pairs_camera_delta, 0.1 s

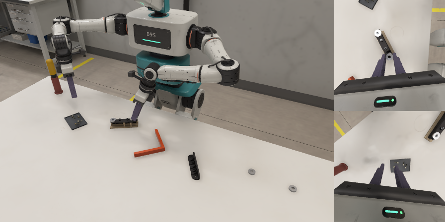R -457 -88 1285, 2 81 59, 39 54 -75, 38. L -147 23 1234, -34 71 62, 28 -55 79, 26. Base. Camera 799, -2 -81 -59

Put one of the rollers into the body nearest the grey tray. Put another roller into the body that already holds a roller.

L: position x=-1 y=+2 z=+1 grip=-10 | base forward=+0 left=+0 turn_left=+0.0
